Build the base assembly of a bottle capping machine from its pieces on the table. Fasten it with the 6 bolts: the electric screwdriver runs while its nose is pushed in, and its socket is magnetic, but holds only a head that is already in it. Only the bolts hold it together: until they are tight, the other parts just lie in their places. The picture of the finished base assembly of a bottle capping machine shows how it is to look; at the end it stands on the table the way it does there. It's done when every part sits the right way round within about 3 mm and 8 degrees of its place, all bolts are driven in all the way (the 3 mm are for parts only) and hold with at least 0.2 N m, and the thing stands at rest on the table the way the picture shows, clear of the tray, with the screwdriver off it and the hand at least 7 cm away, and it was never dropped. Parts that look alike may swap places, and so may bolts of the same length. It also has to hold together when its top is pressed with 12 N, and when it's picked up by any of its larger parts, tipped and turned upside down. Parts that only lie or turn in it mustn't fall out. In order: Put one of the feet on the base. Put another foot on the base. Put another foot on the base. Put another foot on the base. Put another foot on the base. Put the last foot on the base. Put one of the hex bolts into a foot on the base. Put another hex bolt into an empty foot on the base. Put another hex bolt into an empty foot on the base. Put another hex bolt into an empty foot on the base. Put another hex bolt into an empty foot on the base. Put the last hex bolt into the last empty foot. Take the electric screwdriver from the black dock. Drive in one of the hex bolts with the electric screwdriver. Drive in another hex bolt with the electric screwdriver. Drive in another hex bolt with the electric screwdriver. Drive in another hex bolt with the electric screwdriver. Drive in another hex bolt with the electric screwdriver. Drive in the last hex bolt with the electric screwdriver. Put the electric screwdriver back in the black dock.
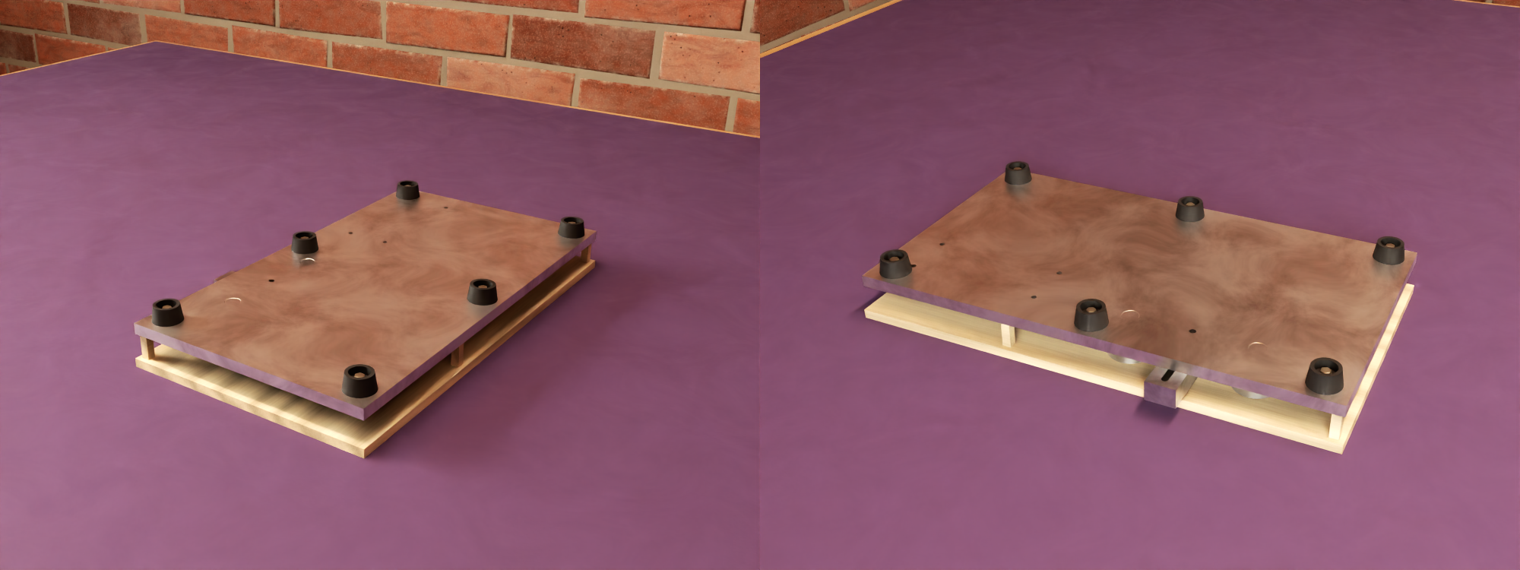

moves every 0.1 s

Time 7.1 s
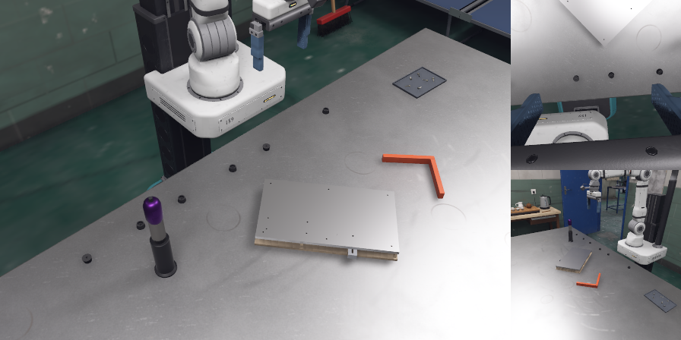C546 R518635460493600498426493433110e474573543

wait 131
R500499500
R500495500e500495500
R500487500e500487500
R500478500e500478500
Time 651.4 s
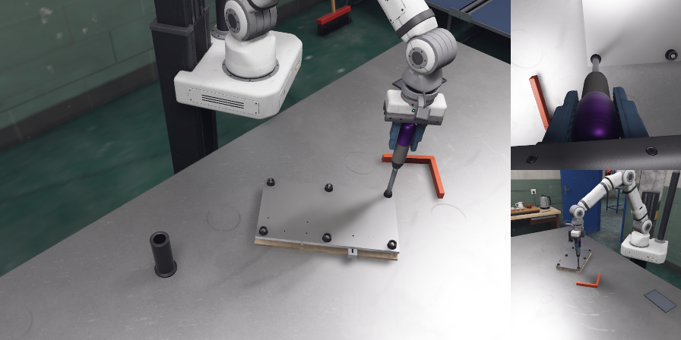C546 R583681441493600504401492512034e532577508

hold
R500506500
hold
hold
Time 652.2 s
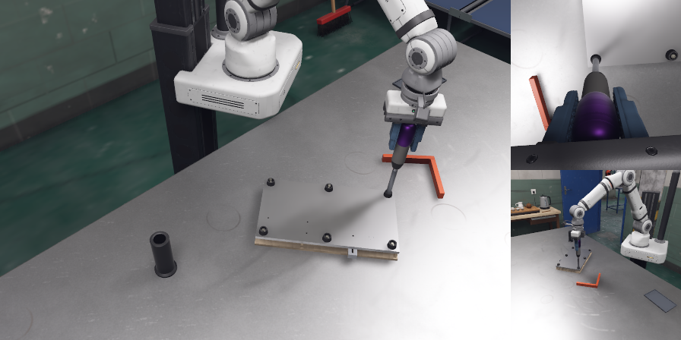C546 R583681441493600504401492512034e532577508

hold
hold
hold
R500506500
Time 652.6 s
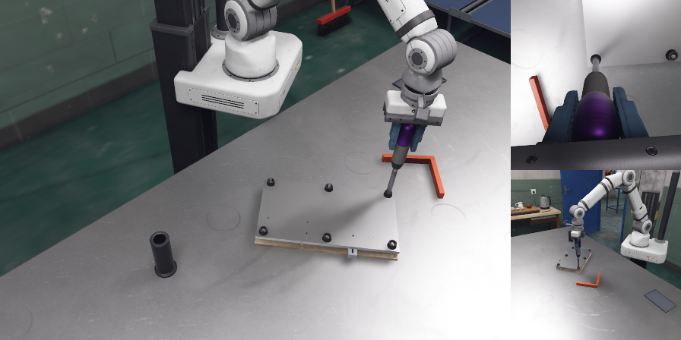C546 R583681441493600504401492512034e532577508

hold
hold
R500506500
hold
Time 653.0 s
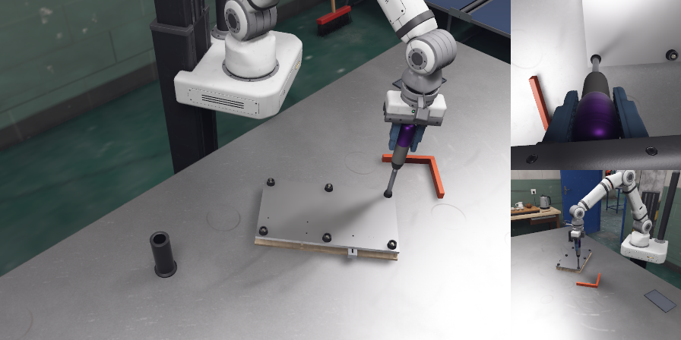C546 R583681441493600504401492512034e532577508

hold
R500506500
hold
hold
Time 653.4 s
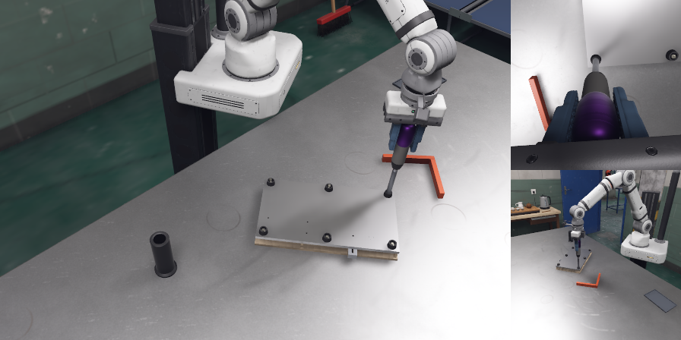C546 R583682441493600504401492512034e532577508

R500506500
hold
hold
R500506500
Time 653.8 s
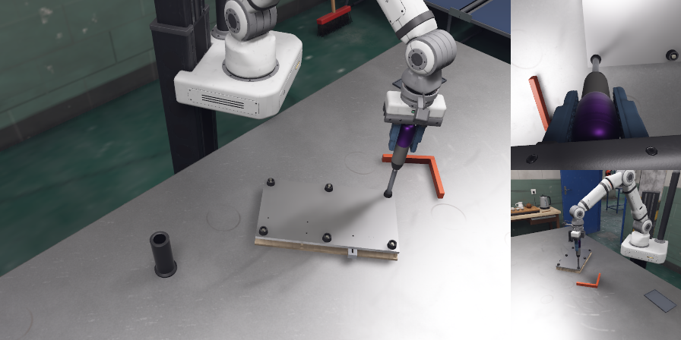C546 R583682441493600504401492512034e532577508

hold
hold
R500506500
hold
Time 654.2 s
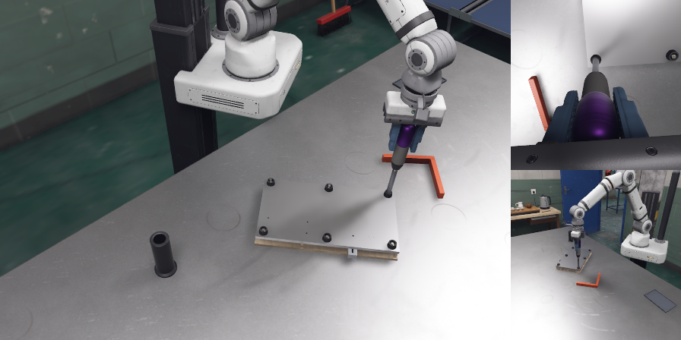C546 R583682441493600504401492512034e532577508

hold
R500506500
hold
hold
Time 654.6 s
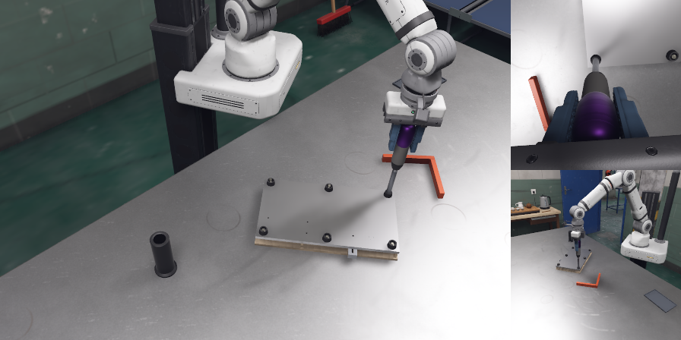C546 R583682441493600504401492511034e532577508

R500506500
hold
hold
hold
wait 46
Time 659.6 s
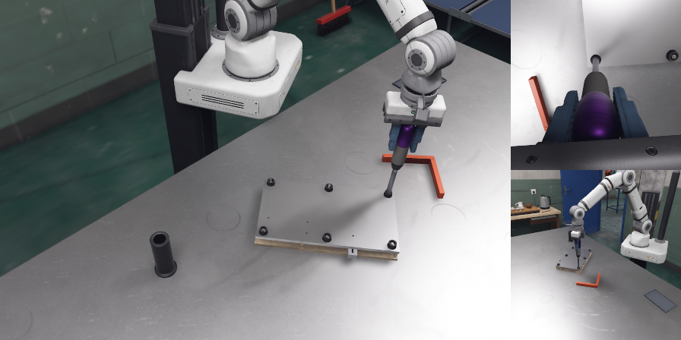C546 R583682441493600504401493512034e532577508

hold
hold
hold
hold
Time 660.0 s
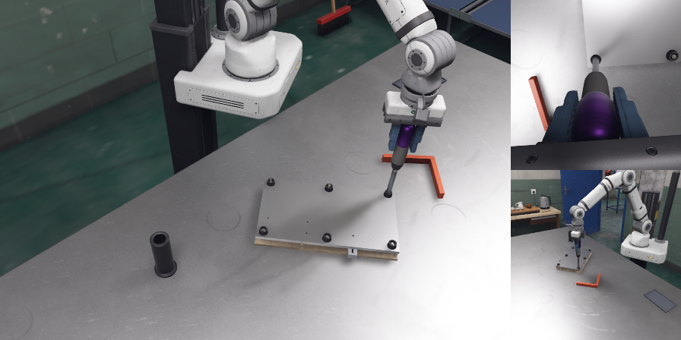C546 R583682441493600504401493512034e532577508

hold
R500505500
R500502500
R499497501
R496490502
R488485503
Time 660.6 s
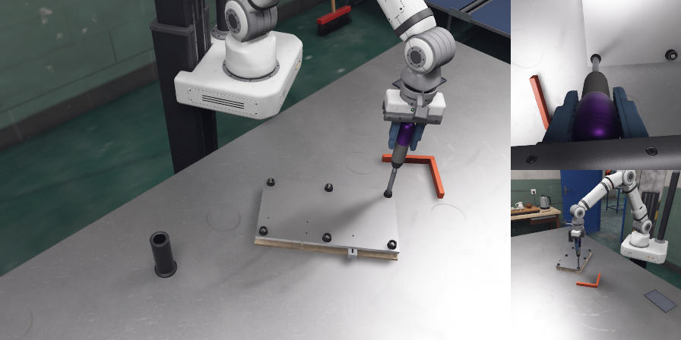C546 R583680441494600504401493512034e531576509

R475480504
R463483504
R456491505
R454497507
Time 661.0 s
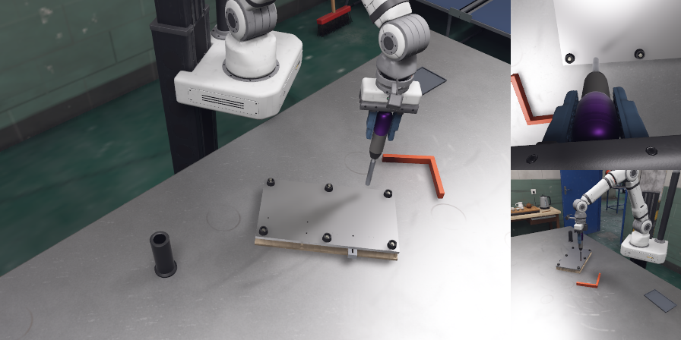C546 R568675443493600504401493512034e523571514

R458499507
R467500505
R476501503
R484502502
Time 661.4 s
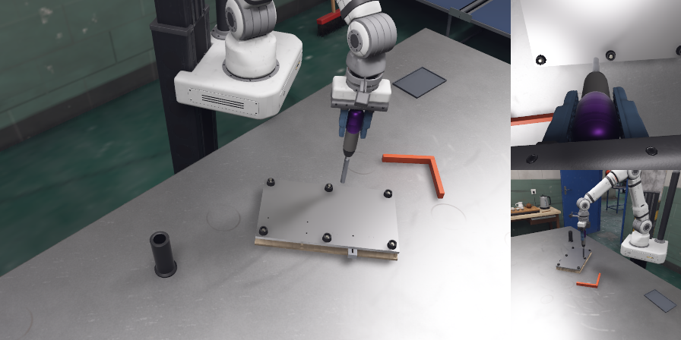C546 R556675445493600504401493512034e517568518

R491501501
R495500500
hold
hold
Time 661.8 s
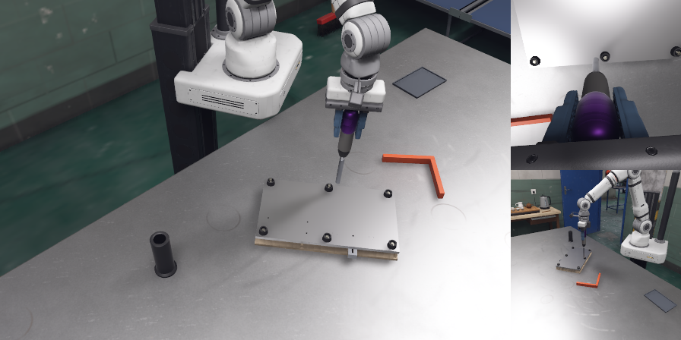C546 R554676445493600504401492512034e516568518

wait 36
R499499501
R497500501
R496501502499500501500
R496502503498500503500
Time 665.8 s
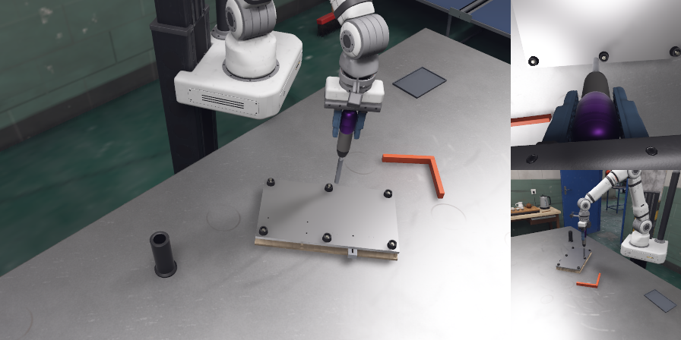C546 R553676445492600504401492512034e515568518

R497502505498500504500
R497502505498500503500
R497502503
R497503502499500501500
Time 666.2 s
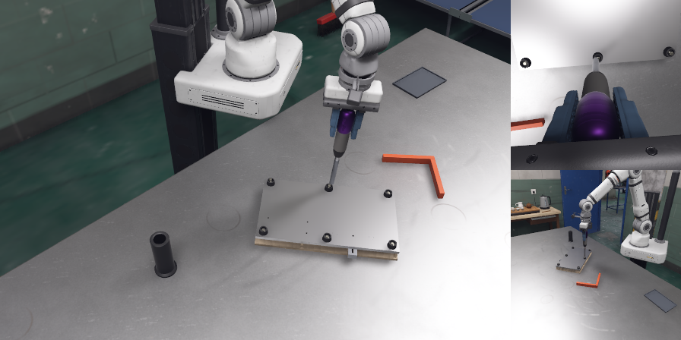C546 R552678447489599501401488512034e516567520

hold
hold
R500499500
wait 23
R499499501
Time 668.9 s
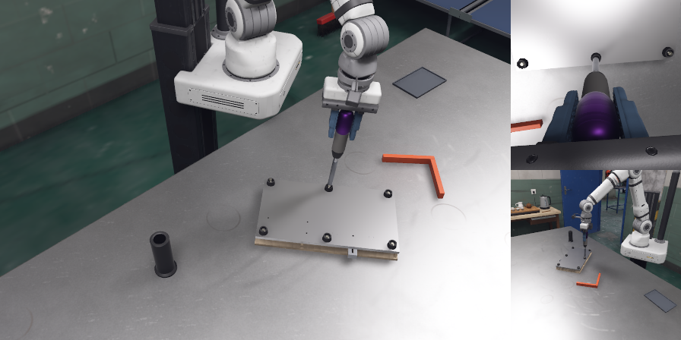C546 R551679447488599501401488512034e516567520

R498499501499500499500
R498500501
R499501500
R500503500
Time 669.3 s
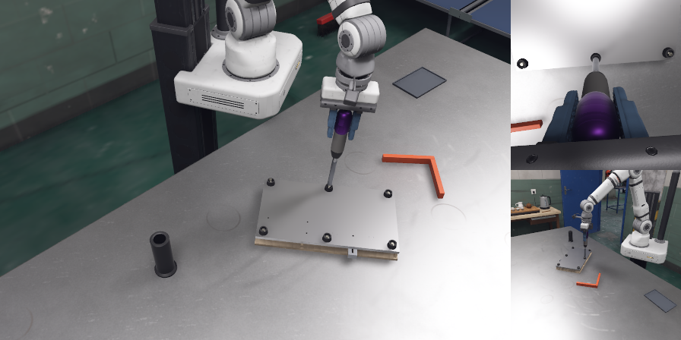C546 R551679448489599500401489512034e515567520

R500503500
hold
R500502500
hold
hold
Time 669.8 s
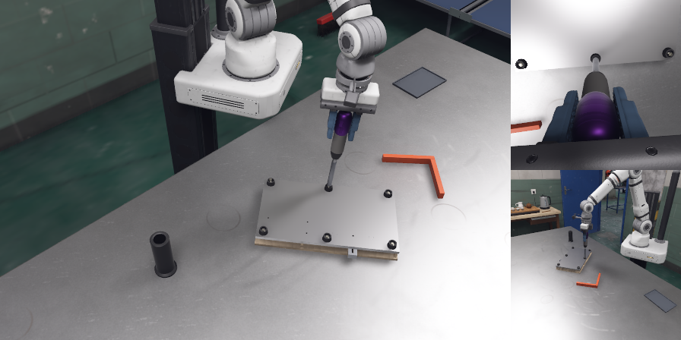C546 R551679447488599500401488512034e515567520

hold
hold
hold
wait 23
R498501498501500498500
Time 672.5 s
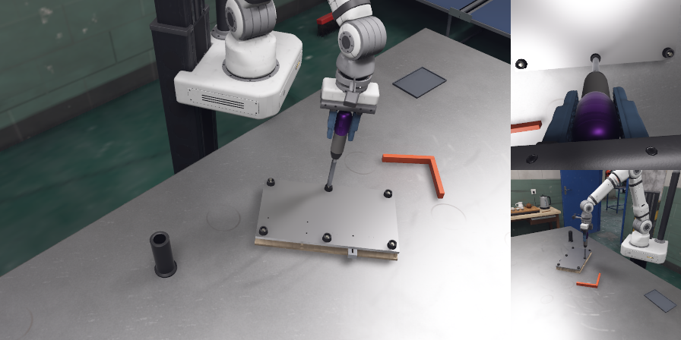C546 R550679447488599500401488512034e515567520

R497501497502500497500
R496501496503500496500
R497501496503500497500
R497501497502500497500
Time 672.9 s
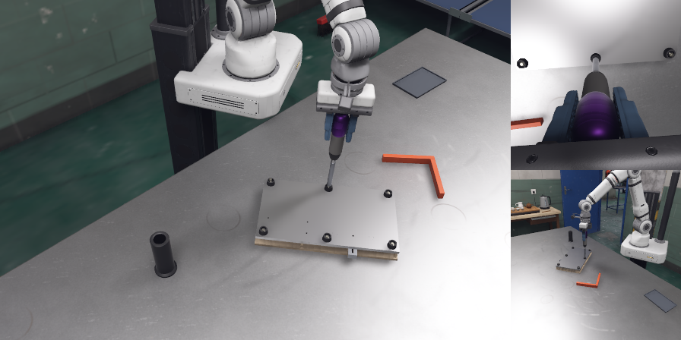C546 R549679446492600504401492512034e514567518

R498501498
R499501499
hold
hold
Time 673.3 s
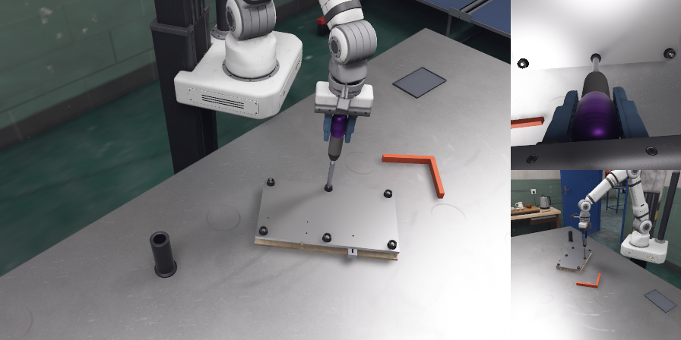C546 R548679446494600505401493512034e514568518

hold
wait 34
R500500500
R500499500
R500497500
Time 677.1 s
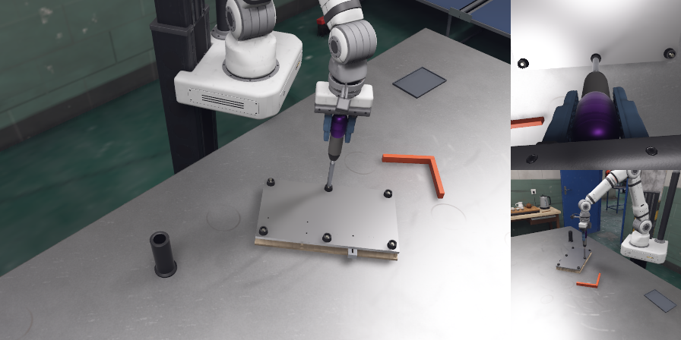C546 R548679446494600505401493512034e514568518

R500496500
R500495500500496500500
R501494498501489500500
R502494497501483500500
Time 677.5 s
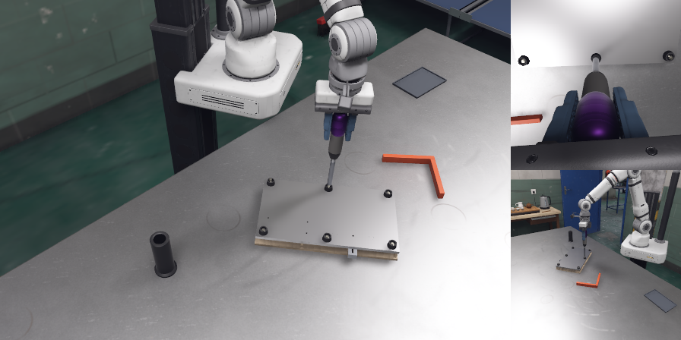C546 R549678446493600504400493505034e514567518

R502496496500481500500
R502497496500481500500
R502497497500481500500
R502497496500482500500
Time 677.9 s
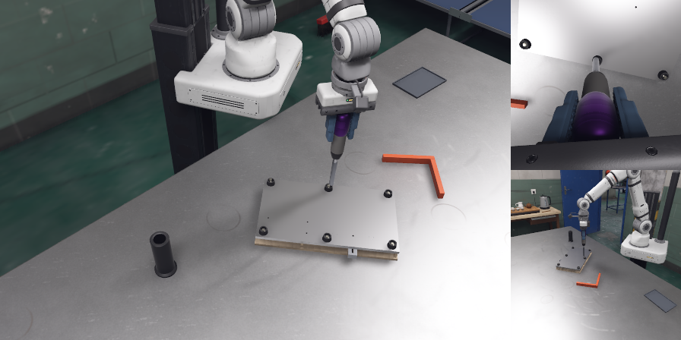C546 R550676445492600503402493479034e514568517

R502498496500482500500
R502499497500485500500
hold
hold
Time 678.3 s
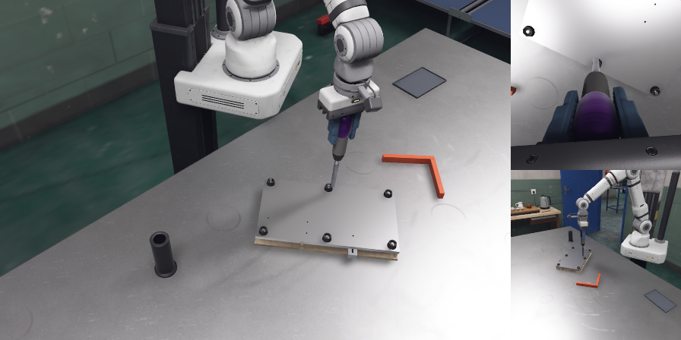C546 R551676445492600501408493460034e515568517

hold
hold
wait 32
R498499502499499499500
R496500505499499498500
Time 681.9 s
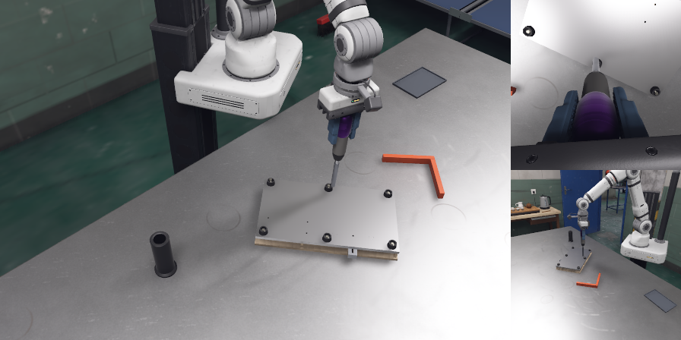C546 R551676445492600501408493460034e514568517

R492500508498500496500
R491502509497500496500
R491502509497500496500
R493502508498500497500
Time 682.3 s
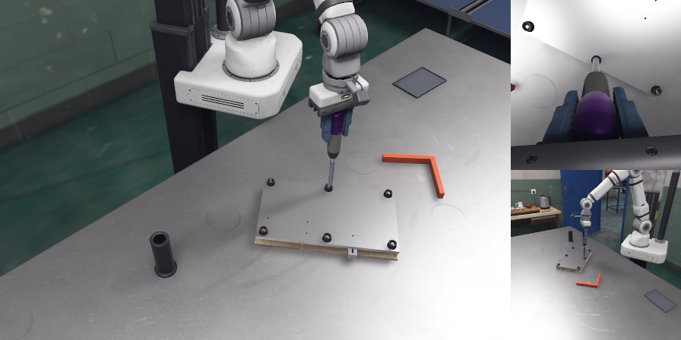C546 R548677448497600497408497460034e511566521

R495502505498500497500
R496502504
hold
hold
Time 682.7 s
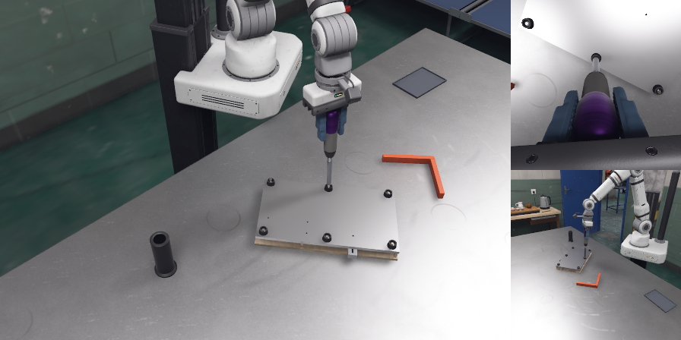C546 R546678450500600495408498460034e510565523

hold
hold
hold
hold
hold
R500499500
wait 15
R500500500
R500501500
R500502500
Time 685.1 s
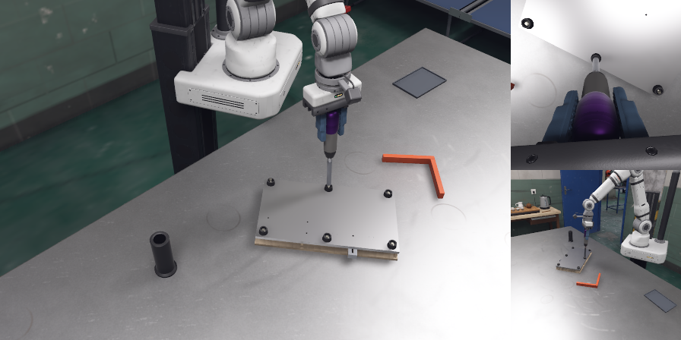C546 R546678450500600495408498460034e510565523

R500503500
hold
hold
R500502500
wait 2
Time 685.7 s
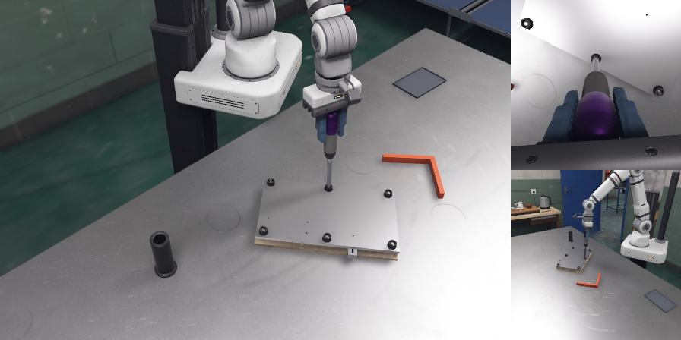C546 R546679450500600495408498460034e510565523

hold
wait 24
R501501499501500501500
R503501498502500503500
R505501496503500504500
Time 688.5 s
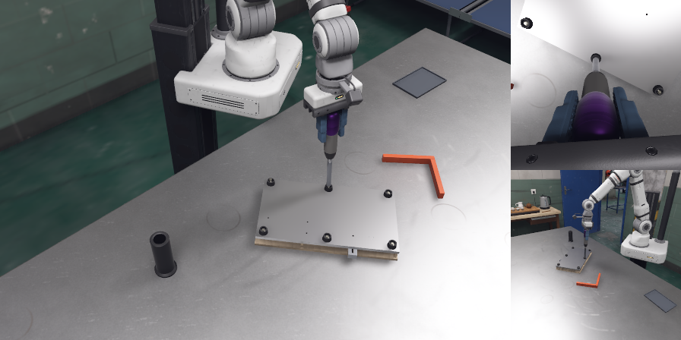C546 R547679449499600497408497460034e511566522

R506501496503500504500
R506501496503500504500
R505501497502500503500
R503501498502500502500
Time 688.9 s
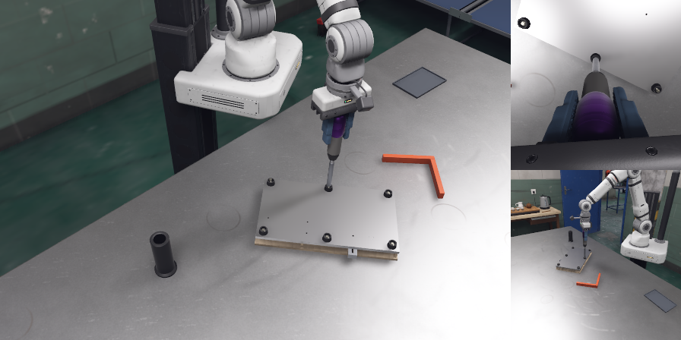C546 R549679448493600501409494460034e514567518

hold
hold
hold
hold
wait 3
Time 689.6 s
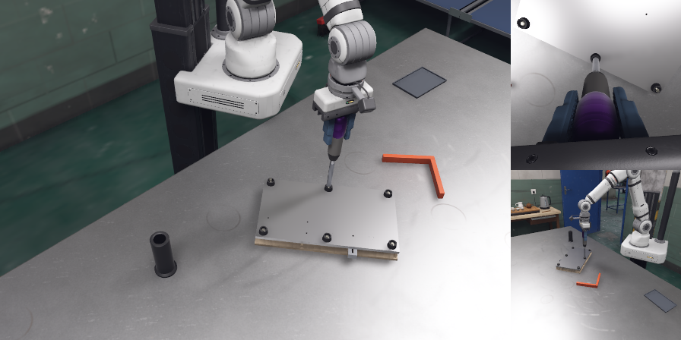C546 R549679448492600501409493460034e514568517

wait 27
R500500500
R500499500
R500497500
R500496500
R501495499500496500500
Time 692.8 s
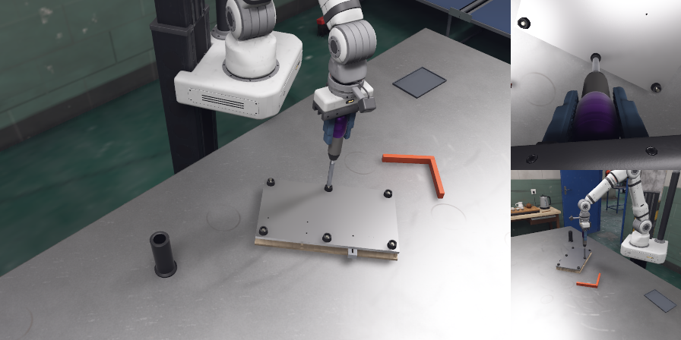C546 R549679448492600502409494460034e514568518

R502495499500489500500
R503495498500483500500
R504495498500481500500
R504496498500481500500
